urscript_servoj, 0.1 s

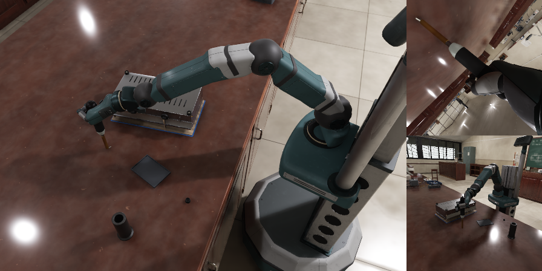R joints -34 42 75 -11 -91, 747 431 178, 98 -6 -20, 3 99 -17, 0, tips 36 65 101, 20 36 71, 6 35 70. Torso joints 428. Base. Camera 13 847 944, 34 -53 -78, -84 -53 -1
servoj([-0.6013, 0.7302, 1.3003, -0.1926, -1.5812])
rq_move(255)
set_thumb([0.036, 0.065, 0.101])
set_index([0.020, 0.036, 0.071])
set_middle([0.006, 0.035, 0.070])
set_torso([0.428])
set_base([0.000, 0.000, 0.0000])

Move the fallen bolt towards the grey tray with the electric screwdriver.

servoj([-0.6182, 0.7138, 1.3238, -0.1963, -1.5774])
set_thumb([0.033, 0.075, 0.095])
set_index([0.022, 0.043, 0.054])
set_middle([0.006, 0.045, 0.054])
set_base([0.000, 0.000, -0.0005])
